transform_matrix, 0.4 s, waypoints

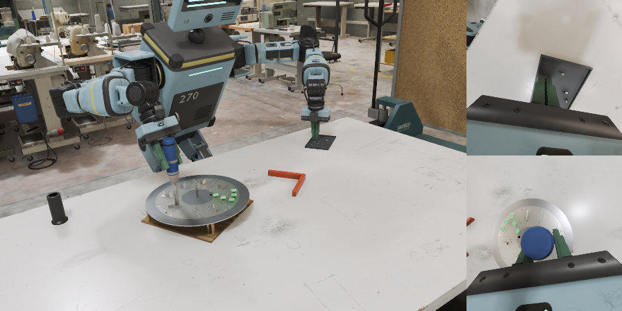R 581 -463 186, 51 0 -86, -1 -100 0, 34. L 487 308 15, 1 0 -100, 91 41 0, 2. Base. Camera 1489 -1026 645, -69 60 -39, 67 74 -6
right matrix: 0.862 -0.005 0.507 0.581 -0.004 -1.000 -0.003 -0.463 0.508 0.001 -0.862 0.186; gripper: 0.034
left matrix: -0.412 0.911 0.005 0.487 0.911 0.412 0.000 0.308 -0.002 0.005 -1.000 0.015; gripper: 0.002
base: 0.000 0.000 0.000

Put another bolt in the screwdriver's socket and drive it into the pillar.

right matrix: 0.865 0.005 0.502 0.582 0.003 -1.000 0.005 -0.463 0.502 -0.002 -0.865 0.183; gripper: 0.000
left matrix: -0.409 0.912 0.006 0.488 0.912 0.409 0.003 0.308 0.001 0.007 -1.000 0.014; gripper: 0.000
base: 0.001 0.000 -0.001
